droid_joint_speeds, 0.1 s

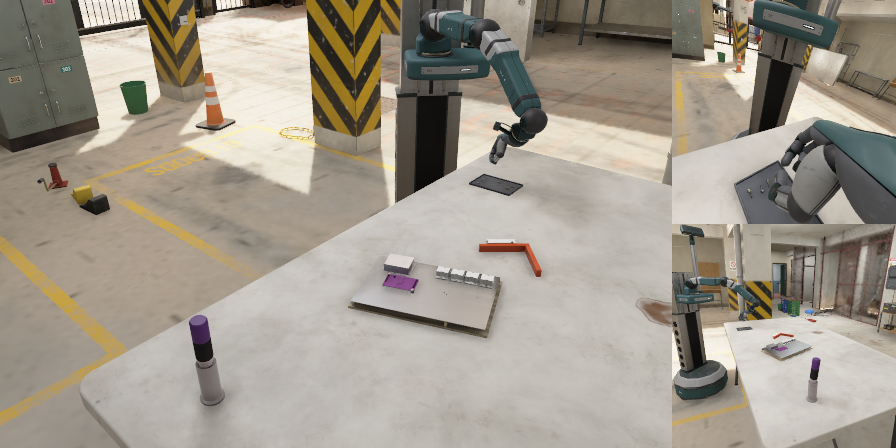R joints -20 80 49 94 -142, 529 141 79, -7 -42 -90, -99 16 0, 2, tips 18 35 106, 19 59 108, 6 44 74. Torso joints 716. Base. Camera 2288 -278 815, -88 -5 -48, -3 100 -4

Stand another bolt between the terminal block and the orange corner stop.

[0.20, -0.02, 0.04, -0.03, 0.01, 0.98, 0.000, 0.000, 0.000, 0.000, 0.000, 0.000, 0.000, 0.000, 0.000, 0.000, 0.000, 0.000, 0.00]
